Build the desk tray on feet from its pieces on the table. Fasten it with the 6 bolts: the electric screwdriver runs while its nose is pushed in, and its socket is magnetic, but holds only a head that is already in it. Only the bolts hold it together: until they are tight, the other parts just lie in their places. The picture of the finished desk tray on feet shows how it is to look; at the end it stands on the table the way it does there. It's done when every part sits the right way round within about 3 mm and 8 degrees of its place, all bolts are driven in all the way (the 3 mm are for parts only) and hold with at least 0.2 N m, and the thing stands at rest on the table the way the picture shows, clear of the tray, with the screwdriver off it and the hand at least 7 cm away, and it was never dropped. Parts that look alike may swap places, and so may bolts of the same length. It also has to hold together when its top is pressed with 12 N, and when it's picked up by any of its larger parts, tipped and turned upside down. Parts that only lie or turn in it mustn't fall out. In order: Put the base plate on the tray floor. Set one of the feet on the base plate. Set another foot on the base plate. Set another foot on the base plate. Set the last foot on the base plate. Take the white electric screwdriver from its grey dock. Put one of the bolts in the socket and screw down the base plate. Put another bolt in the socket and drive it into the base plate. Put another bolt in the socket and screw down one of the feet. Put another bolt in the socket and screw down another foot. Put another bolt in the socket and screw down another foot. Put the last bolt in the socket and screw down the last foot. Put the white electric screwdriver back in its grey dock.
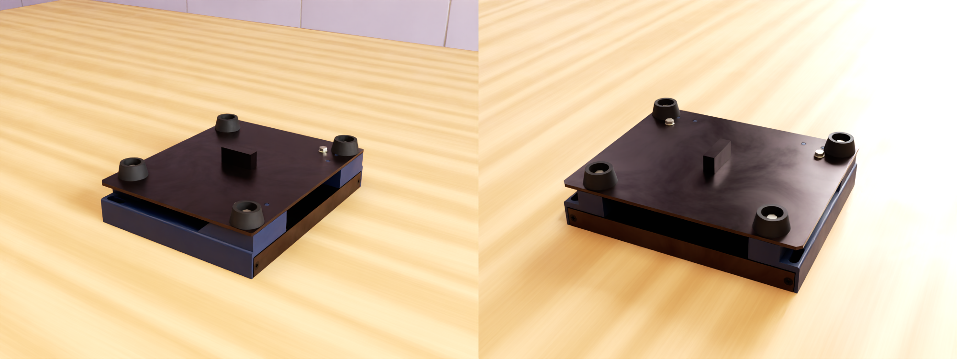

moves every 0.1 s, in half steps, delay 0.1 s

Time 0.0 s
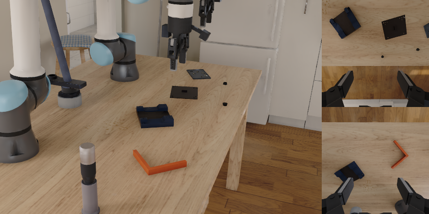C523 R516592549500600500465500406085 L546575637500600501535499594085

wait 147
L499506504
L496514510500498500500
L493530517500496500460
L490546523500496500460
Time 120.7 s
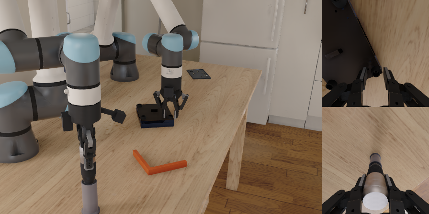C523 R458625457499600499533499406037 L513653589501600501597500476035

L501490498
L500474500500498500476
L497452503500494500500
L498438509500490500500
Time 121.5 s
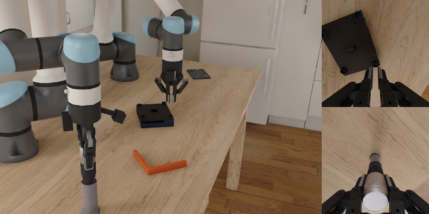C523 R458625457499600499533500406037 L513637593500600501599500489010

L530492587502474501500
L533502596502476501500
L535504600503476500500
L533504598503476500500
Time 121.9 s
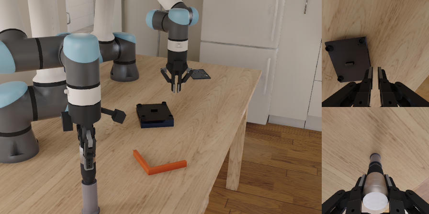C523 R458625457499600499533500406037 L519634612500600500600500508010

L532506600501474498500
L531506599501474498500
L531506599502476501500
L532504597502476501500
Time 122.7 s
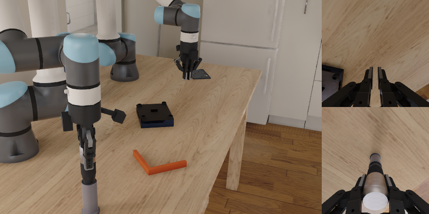C523 R458625457499600499533500406037 L533636655499600500590501544010

L532504597501474498500
L533504598503476500500
L535502597503476500500
L536502598503476500500
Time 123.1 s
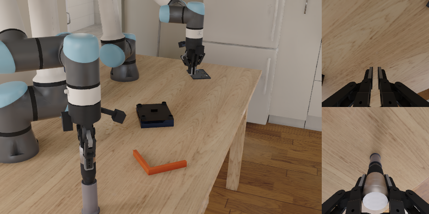C523 R458625457499600499533500406037 L540637677499600500580501561010

L537502601503476500500
L535502600503476500500
L534502601503474500500
L534502601501474498500
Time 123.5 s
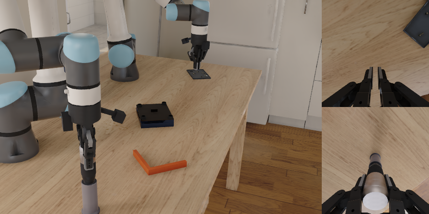C523 R458625457499600499533499406037 L547637699499600500567501574010

L537504601501476498500
L537504601503476500500
L536504598503476500500
L534502591503476500500
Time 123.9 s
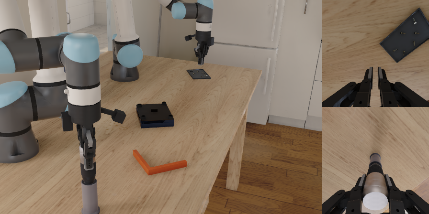C523 R458625457499600499533499406037 L554638720499600500552501586010

L530502584503480500500
L523502568503484500500
L514502547501488498500
L509502529
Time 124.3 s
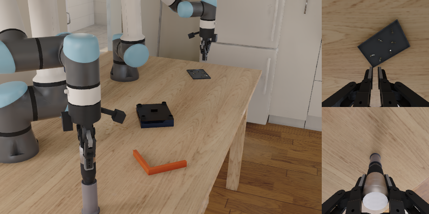C523 R458625457499600499533499406037 L560638738499600500538500593010

L505500512500498500500
hold
hold
hold
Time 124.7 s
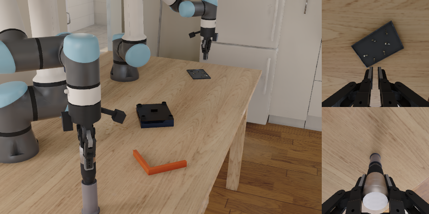C523 R458625457499600499533499406037 L561638742499600500535501594010

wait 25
L500502503500494500500
L499508507501486498500
L495516512501472498500
L493522517501454498500
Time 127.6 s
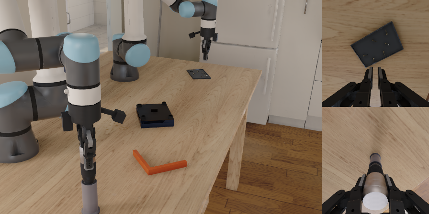C523 R458625457499600499533499406037 L561639743500600500530500595010

L492530525501438496500
L486536531501426496500
L485540532501420496500
L486540531500420494500
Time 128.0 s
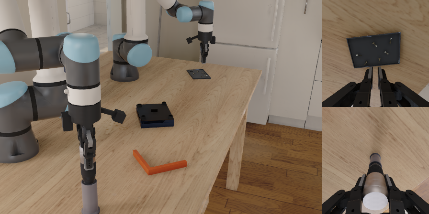C523 R458625457499600499533499406037 L559646748502600501485499599010

L488540529500424494500
L488534526500432494500
L490524521501446496500
L494514513501466496500
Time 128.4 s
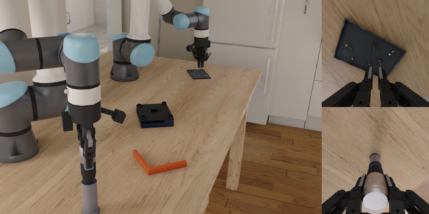C523 R458625457499600499533499406037 L556654754505600503434501575010

L496508507500480497500
hold
hold
hold
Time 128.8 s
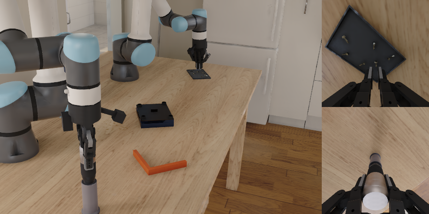C523 R458625457499600499533499406037 L555656756506600504421502562010

hold
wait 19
L500504503500496500500
L502508504500494500500
L500510503500496500500
